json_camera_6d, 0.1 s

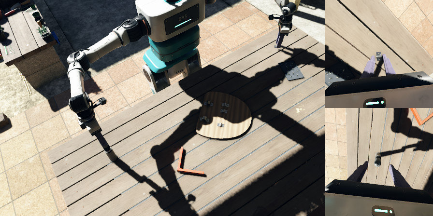R -284 129 1226, 12 57 81, 51 67 -54, 80. L 751 -416 1732, 12 57 81, 16 -82 55, 29. Base. Camera 1287, -12 -57 -81
{"right": {"position": [-0.284, 0.129, 1.226], "rotation": [0.854, -0.478, 0.207, 0.507, 0.671, -0.542], "gripper": 0.080}, "left": {"position": [0.751, -0.416, 1.732], "rotation": [-0.979, -0.064, 0.192, 0.161, -0.818, 0.553], "gripper": 0.029}, "base": [0.000, 0.000, 0.000]}

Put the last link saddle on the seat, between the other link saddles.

{"right": {"position": [-0.284, 0.129, 1.226], "rotation": [0.855, -0.475, 0.208, 0.505, 0.672, -0.542], "gripper": 0.080}, "left": {"position": [0.751, -0.410, 1.741], "rotation": [-0.971, -0.099, 0.216, 0.204, -0.814, 0.544], "gripper": 0.029}, "base": [0.000, 0.000, 0.000]}
